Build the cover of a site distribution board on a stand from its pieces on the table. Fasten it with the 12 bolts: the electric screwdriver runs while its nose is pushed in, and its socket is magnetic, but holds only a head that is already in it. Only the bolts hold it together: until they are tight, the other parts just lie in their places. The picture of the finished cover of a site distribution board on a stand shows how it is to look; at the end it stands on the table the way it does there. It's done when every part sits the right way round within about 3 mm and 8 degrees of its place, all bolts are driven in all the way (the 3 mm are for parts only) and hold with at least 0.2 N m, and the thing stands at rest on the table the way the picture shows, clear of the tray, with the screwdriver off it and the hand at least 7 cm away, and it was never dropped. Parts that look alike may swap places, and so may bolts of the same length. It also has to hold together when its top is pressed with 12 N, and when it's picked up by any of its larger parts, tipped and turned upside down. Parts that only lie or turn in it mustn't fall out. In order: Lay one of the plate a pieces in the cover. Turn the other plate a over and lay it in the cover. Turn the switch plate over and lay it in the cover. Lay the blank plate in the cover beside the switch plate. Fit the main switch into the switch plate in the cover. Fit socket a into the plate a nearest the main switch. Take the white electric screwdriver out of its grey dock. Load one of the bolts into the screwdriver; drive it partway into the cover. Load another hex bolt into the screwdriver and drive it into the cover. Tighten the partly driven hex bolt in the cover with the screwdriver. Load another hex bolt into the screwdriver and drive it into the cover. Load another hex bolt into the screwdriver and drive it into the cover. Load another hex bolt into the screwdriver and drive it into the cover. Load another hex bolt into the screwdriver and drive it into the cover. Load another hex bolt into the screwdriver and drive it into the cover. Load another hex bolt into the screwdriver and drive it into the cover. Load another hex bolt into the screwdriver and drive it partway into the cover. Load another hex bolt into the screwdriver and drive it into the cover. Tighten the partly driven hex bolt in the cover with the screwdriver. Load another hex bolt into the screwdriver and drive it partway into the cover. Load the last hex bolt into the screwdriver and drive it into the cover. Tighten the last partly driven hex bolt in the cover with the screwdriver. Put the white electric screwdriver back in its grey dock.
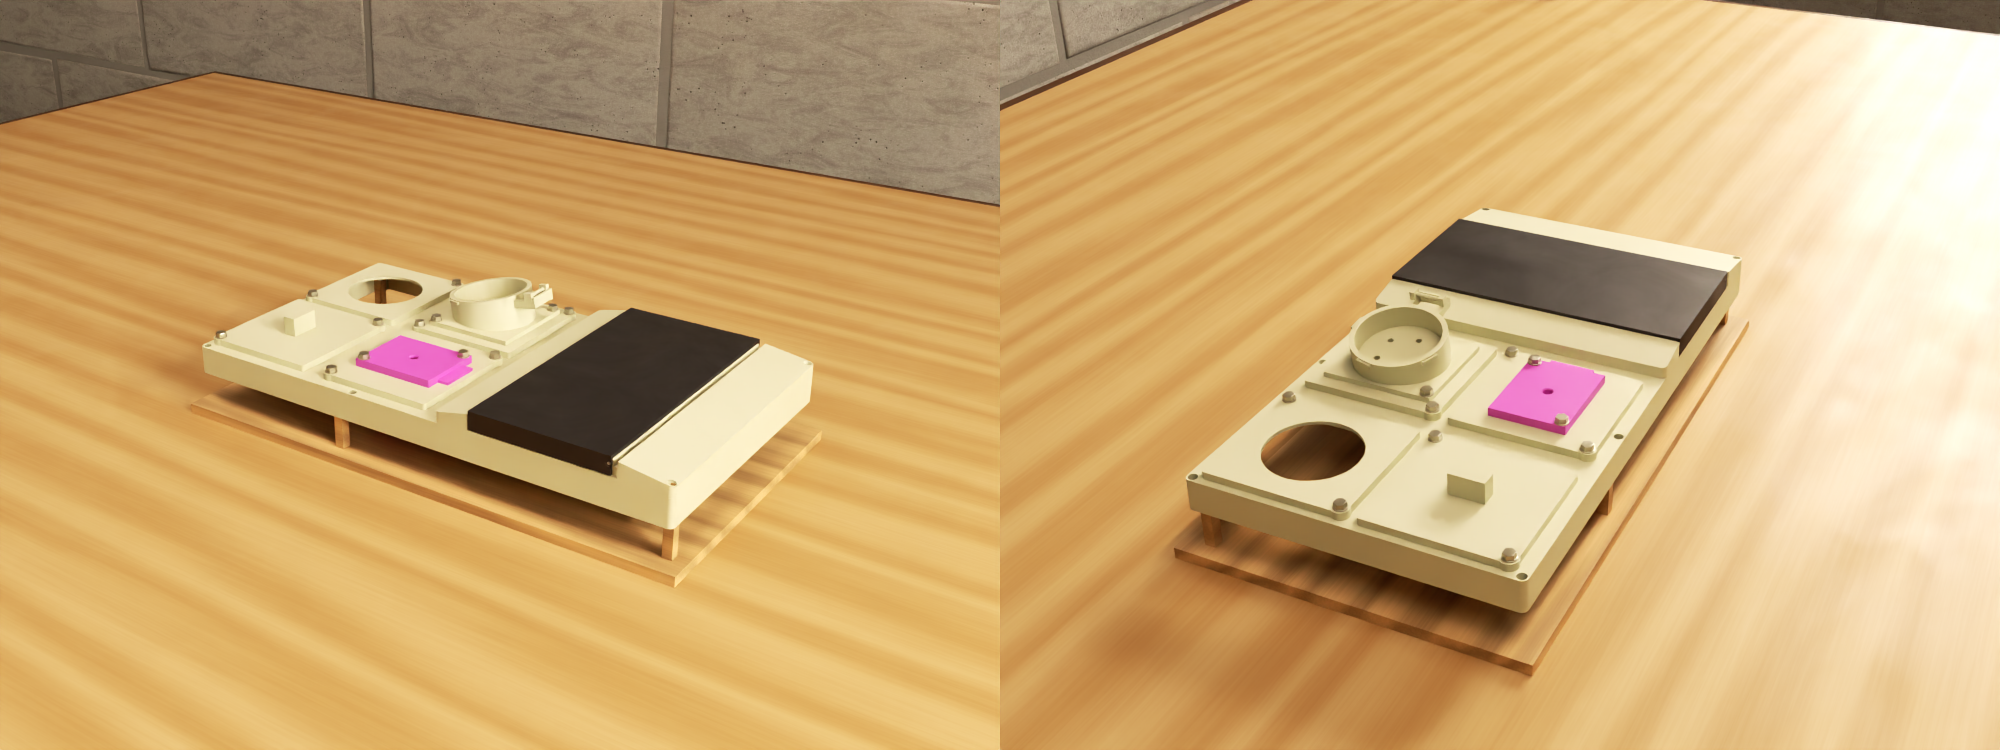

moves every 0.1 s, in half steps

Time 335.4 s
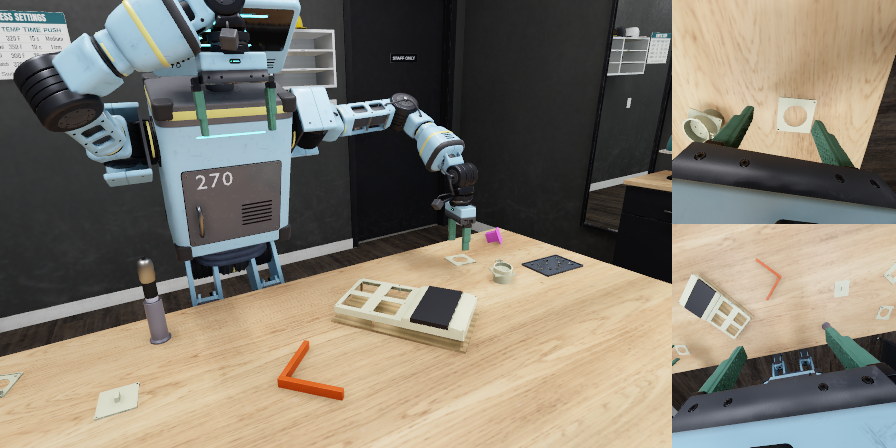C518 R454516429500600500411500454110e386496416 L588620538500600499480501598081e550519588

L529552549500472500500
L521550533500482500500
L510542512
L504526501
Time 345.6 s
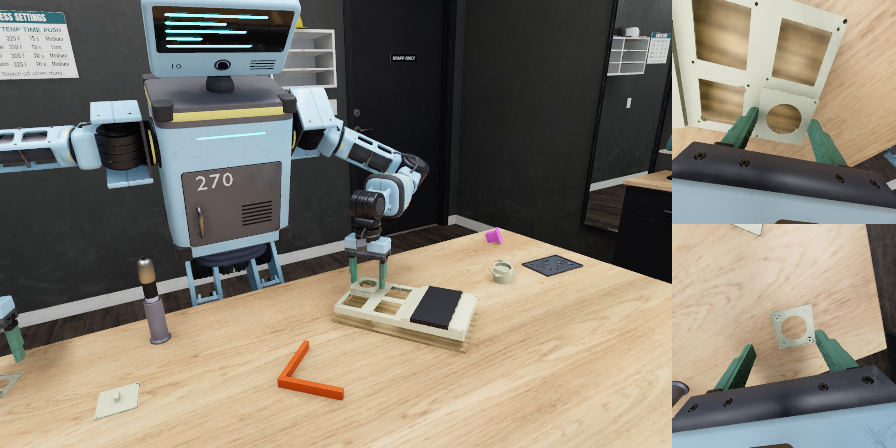C518 R320623413500600500402501480083e285523466 L513623485498600501411498546069e551563552

R467552494
R487540499
R497522500
hold
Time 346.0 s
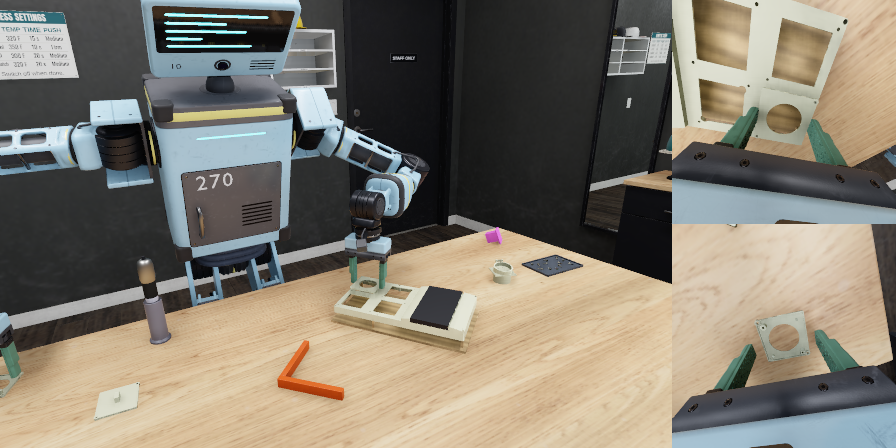C518 R317630412500600500402500480083e286525462 L513623485498600501411498546069e551563552

hold
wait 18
R500504500
R501512501 L500502500
R500522503 L500504500
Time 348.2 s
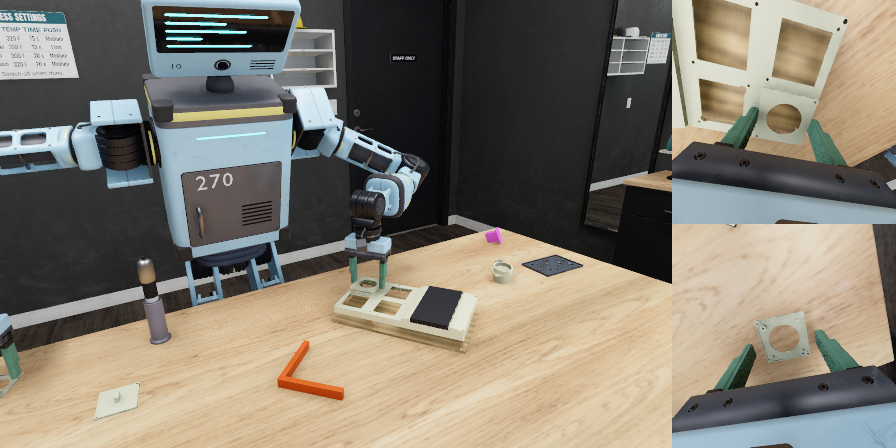C518 R317631412500600500402500480083e287525462 L513623485498600501411498546069e551563552

R500528503 L500506500
R500526503 L500506500
R500516500 L500506500
R500508500 L500504500
